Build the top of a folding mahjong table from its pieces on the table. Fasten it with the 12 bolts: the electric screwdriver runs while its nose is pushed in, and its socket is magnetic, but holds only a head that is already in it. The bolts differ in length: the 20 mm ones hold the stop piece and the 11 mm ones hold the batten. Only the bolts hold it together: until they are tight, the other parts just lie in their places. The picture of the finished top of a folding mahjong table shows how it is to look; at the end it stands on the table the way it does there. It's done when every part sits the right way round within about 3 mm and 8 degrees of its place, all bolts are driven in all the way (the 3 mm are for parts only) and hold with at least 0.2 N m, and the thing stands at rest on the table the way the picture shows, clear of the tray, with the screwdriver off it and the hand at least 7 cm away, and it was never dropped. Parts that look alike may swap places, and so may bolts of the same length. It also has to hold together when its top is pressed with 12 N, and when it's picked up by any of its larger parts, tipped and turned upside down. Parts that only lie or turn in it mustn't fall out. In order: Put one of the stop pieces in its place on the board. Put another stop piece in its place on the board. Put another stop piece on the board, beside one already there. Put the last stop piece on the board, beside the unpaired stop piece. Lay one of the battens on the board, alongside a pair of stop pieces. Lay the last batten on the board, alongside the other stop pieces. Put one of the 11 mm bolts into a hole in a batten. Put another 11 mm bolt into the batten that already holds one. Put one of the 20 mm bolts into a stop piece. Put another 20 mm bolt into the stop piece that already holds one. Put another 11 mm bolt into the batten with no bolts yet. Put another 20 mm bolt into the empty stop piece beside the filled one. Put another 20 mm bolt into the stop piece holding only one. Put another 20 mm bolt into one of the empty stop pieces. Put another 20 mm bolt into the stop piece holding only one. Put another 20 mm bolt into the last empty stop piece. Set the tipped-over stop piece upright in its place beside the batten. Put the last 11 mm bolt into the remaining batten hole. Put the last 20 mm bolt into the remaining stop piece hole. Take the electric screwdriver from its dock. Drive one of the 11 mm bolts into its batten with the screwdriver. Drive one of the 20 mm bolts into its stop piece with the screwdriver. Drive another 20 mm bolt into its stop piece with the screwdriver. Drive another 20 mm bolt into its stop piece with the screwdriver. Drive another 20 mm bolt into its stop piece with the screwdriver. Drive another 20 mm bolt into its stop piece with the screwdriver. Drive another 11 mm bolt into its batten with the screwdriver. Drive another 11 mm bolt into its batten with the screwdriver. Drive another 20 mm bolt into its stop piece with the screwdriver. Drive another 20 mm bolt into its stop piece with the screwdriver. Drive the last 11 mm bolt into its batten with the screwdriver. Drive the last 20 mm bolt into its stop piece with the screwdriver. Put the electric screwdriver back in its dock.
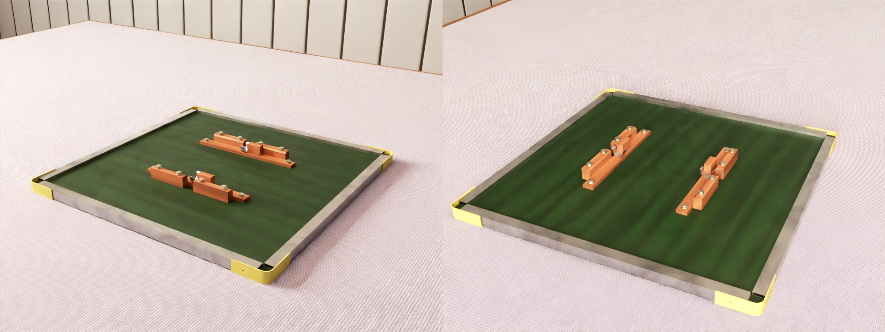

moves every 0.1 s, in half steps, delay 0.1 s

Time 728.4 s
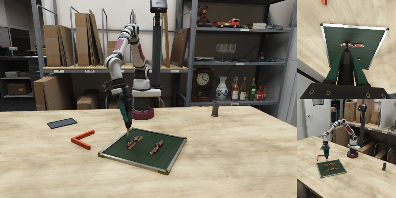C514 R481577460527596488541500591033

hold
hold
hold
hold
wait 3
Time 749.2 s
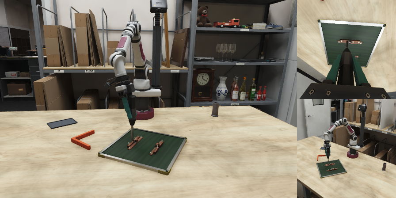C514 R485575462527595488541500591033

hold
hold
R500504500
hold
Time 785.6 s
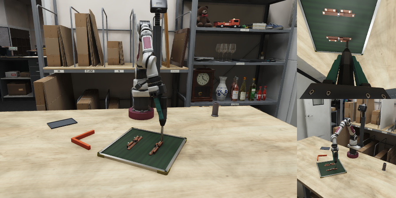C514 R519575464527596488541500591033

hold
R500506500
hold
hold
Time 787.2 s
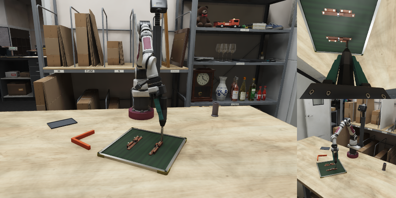C514 R519576464527596488541500591033

hold
hold
R500506500
hold
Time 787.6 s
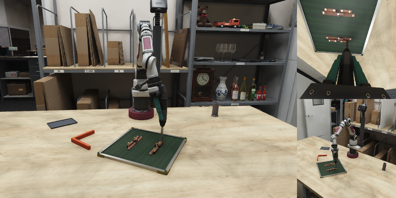C514 R519576464527596488541500591033

hold
hold
hold
hold
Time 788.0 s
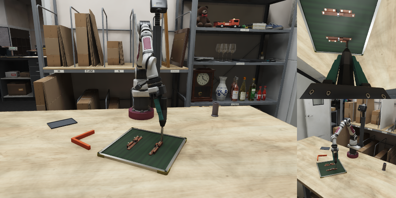C514 R519576464527596488541500591033

R500506500
hold
hold
hold
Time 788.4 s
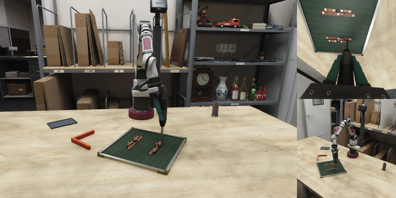C514 R519576464527596488541500591033

hold
hold
R500506500
hold
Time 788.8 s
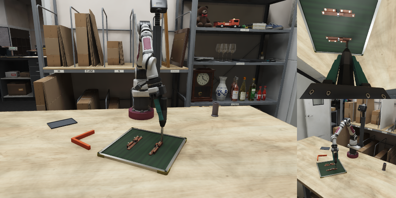C514 R519576464527596488541500591033

hold
hold
hold
hold
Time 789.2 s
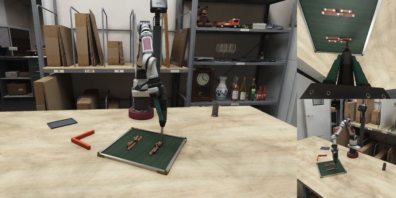C514 R519577464527596488541500591033

R500506500
hold
hold
hold
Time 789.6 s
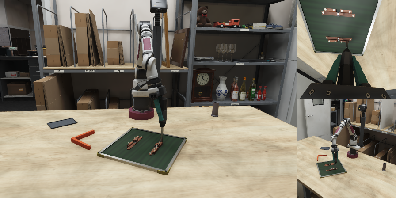C514 R519577464527596488540500592033

hold
R500506500
hold
hold
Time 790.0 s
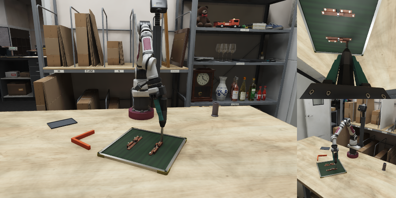C514 R519577464527596488541500591033

hold
hold
hold
hold
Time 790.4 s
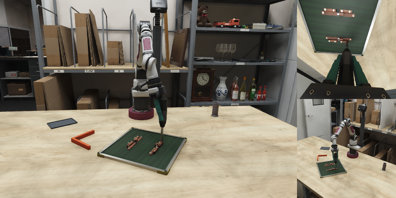C514 R519577464527596488541500591033

R500504500
R499498496502500499500
R497492492508500497500
R495494485513500496500
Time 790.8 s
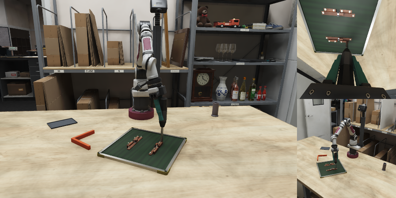C514 R519576463527596489541499591033

R492498477519500494500
R490498472520500491500
R488500470522502490500
R489502474520502491500
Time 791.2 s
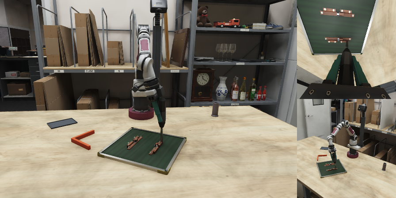C514 R518576460532595503540484590033

R490504476518502492500
R493504479515500493500
R494504481515500493500
R494504483515500493500
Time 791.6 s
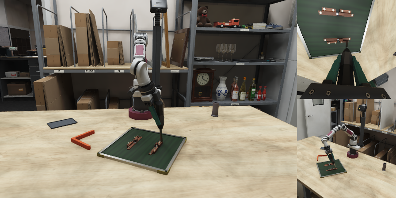C514 R516577455538591517539468586033

R493504485515502493500
R494502489509502497500
R498496494504500499500
R502484499
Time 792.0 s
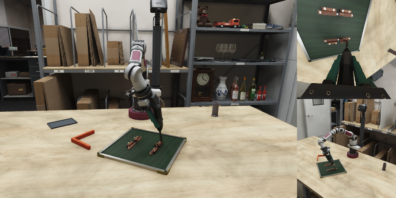C514 R514578452541587525538458583033

R501472502496500501500
R499466498487500504500
R499466496477500508500
R498472494472500510500
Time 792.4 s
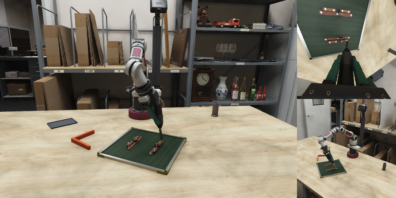C514 R515573452540589522538462584033

R497478492470500512500
R497484492470500512500
R498490494470500512500
R496494495473500509500
